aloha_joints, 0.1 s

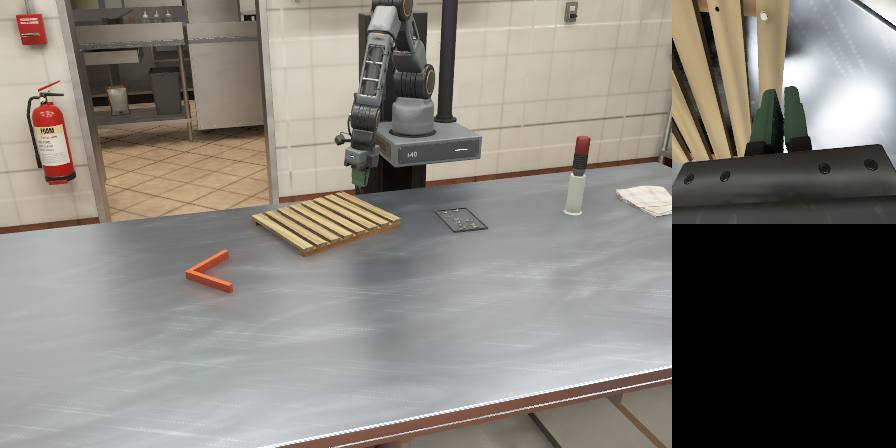R joints 41 32 121 -13 30 -66, 330 -266 79, -8 -7 -99, -59 81 -1, 6. Torso joints 496. Base. Camera 1879 -716 638, -89 22 -40, 25 97 -2
[0.720, 0.553, 2.107, -0.230, 0.522, -1.149, 0.07, 0.496, 0.000, 0.000, 0.000]

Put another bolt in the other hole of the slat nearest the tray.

[0.930, 0.530, 2.166, 0.088, 0.446, -1.493, 0.00, 0.496, 0.000, 0.000, 0.000]
